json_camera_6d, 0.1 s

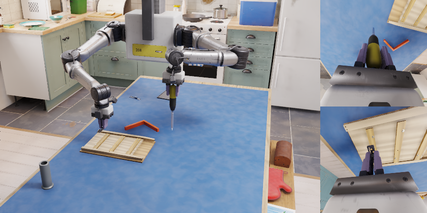R -279 91 1710, 1 91 41, 95 12 -28, 7. L 61 -66 1634, -2 93 37, -96 -11 24, 32. Base. Camera 877, 0 -91 -41
{"right": {"position": [-0.279, 0.091, 1.710], "rotation": [0.306, -0.398, 0.865, 0.952, 0.119, -0.282], "gripper": 0.007}, "left": {"position": [0.061, -0.066, 1.634], "rotation": [-0.266, 0.348, -0.899, -0.964, -0.114, 0.240], "gripper": 0.032}, "base": [0.000, 0.000, 0.000]}

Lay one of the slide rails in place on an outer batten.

{"right": {"position": [-0.280, 0.090, 1.710], "rotation": [0.306, -0.398, 0.865, 0.952, 0.120, -0.282], "gripper": 0.000}, "left": {"position": [0.060, -0.067, 1.634], "rotation": [-0.266, 0.350, -0.898, -0.964, -0.116, 0.240], "gripper": 0.000}, "base": [0.033, -0.001, 0.000]}
